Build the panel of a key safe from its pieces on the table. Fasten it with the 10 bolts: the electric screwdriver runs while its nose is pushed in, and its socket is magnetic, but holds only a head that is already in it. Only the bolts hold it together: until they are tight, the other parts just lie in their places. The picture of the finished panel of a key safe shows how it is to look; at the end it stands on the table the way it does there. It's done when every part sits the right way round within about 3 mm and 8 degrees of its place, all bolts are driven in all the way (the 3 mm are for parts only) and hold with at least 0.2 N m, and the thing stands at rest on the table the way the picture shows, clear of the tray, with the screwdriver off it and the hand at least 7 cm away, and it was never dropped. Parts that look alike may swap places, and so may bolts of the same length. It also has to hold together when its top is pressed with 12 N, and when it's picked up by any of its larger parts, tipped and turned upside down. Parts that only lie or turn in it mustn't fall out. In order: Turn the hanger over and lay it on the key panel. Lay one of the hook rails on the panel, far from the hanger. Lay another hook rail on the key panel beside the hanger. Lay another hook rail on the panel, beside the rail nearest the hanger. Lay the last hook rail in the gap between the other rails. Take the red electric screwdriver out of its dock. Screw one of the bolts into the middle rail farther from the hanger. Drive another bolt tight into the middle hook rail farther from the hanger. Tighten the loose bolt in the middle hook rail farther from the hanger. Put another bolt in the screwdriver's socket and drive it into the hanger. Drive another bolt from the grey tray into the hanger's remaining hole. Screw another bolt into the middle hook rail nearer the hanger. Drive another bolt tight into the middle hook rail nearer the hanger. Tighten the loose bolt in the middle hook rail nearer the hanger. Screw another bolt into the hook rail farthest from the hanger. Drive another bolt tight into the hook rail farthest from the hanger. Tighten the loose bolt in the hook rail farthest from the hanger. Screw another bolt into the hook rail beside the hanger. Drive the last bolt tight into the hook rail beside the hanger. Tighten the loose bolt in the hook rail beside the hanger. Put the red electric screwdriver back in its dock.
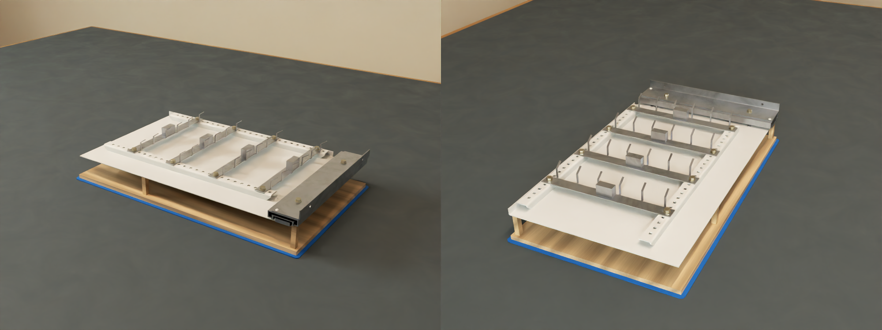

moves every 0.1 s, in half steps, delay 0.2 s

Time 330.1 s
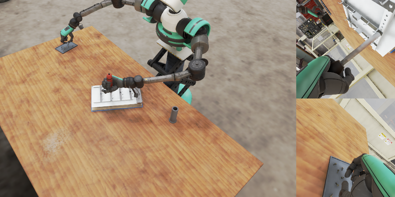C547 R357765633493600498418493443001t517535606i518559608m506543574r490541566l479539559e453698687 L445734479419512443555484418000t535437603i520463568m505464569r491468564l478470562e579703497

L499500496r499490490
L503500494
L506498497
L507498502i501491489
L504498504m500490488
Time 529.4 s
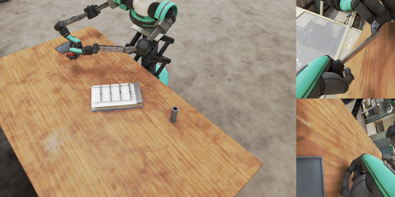C547 R377774619502592460599502511000t518540606i519553608m507544567r490542559l478540553e396733700 L372763577442573464581545462000t535436603i520462567m505464567r491468563l478469561e504733589

L499508520
L501502513r499490492
R501498501 Lm500490492
hold
hold
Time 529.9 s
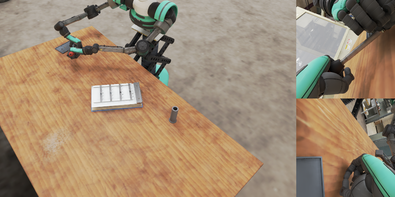C547 R377774619502592460599502511000t518540606i519553608m507544567r490542559l478540553e396733700 L371766583441573465580546462000t535436603i520462567m505464567r491468563l478469561e503738593

R500498500
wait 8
Rt500504498i501494496m500500498r500501498l500501499 L503502500
Rm500500497l500501498 L506506503
Rr500501498 L505508506r500491491
Rm500501498r500501498 L503504509
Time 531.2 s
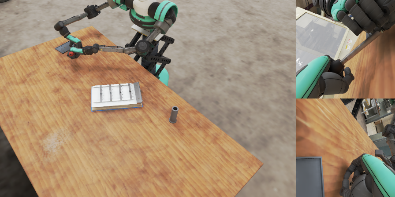C547 R377774619502592460599502511000t518540606i519553608m507544566r490542558l478541553e396733700 L371767583441573465580546462000t535436603i520462567m506464568r491468563l478469561e503738593

L500502508
L500502508r499491491
L500504508
L500504508
L500504508
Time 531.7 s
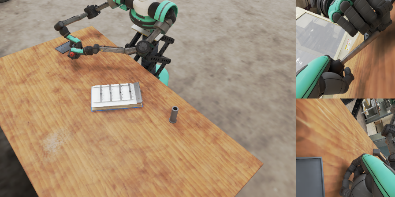C547 R377774620502592460599502511000t518540606i519552608m507545563r490543556l478541551e396733700 L372768585441573465580546462000t535436603i520462567m506464568r491468563l478469561e503739594

L498504510
L498506513i500491490
Rt498504498 L498506513m499490492
R502496496491494503500 L500504511
R502494496480488505500 Lr498491491
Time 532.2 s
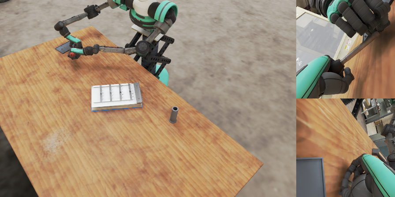C547 R377775620502592460599502511000t520539607i519552607m507545563r490543556l478541551e396733701 L371769586441573465580547463000t535436603i520462568m506464568r491468563l478469561e503740594

R500494497474488505500
R500494497474492502500 L500500508
R500494497483506494500t497505498 Li501492489
R502496496493518487500
R502496496498516489500t497504498 L501500504
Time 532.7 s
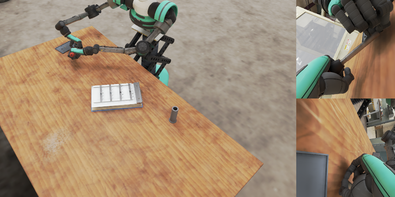C547 R377774620504585447598506517000t519539607i519552607m507545563r490543556l478541551e397735705 L371770586441573466580547463000t535436603i520462568m505464568r490468563l478469561e503740595

Rt497503498i500497499 L501498501m500490491
R502494496499502499500m500499502r500499501l501500501 L501496499r499490492
Rr500499502 L503494497
Rt498504498m500499503l501499502 L503492497
L503492497
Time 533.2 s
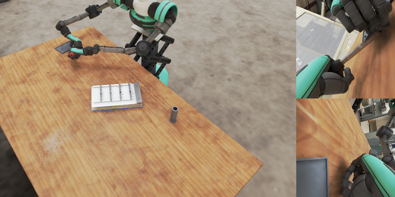C547 R377774620504584445600500508000t519540607i519551606m507545564r490542557l478541552e397736707 L371769586441573466580547463000t535436603i520462568m505464568r491468563l478469561e503740595

Rt499505497 L503494497
Rt501506497m500500499 Lr499491491
Rt501506497i501496498m500501498r500501499l500501499 L500496500
Rt501503498i501497499
Rm499500500
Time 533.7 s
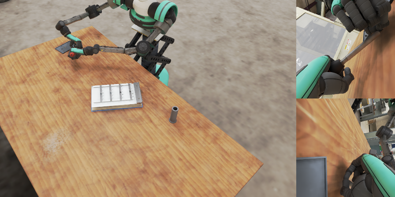C547 R377774619504583445600500508000t517541606i519551607m507544565r490542558l479541553e397736707 L372769585441573465580546462000t535436603i520462568m505464568r491468563l478469561e504740594

Rt500504498m500500501
Rt500503498
Rt500503499i500498499r500499500l500499501 L501494499
Rt500502499m500500501r500499501 L502492496
Ri499499500m500499502r500499502l501499502 L502492493
Rm500499503r500499502 L502492490
Rr500499502l501500502 L503490489
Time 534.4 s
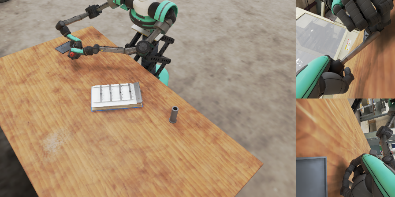C547 R377774619504583445600500508000t518541606i520551607m507545565r490542558l478541553e397736707 L372768584441573465580546462000t535436603i520462568m505464568r491468563l478469561e504739593

Rm500500502r500499502l500500502 L503490489m500490492
Rm500500502r500500502 L502492493i501492488
Rt500501499l500499501
Rm500500502r500500501l500499501
Rr500500501
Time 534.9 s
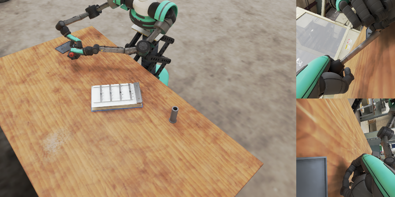C547 R377774619504583445600500508000t517541606i519551607m507544569r490541561l479540556e397736707 L372767582441573465580546462000t535436603i520462568m506464568r491468563l478469561e504738592

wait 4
Ll500492487
hold
hold
Lr500490492
Li500492489
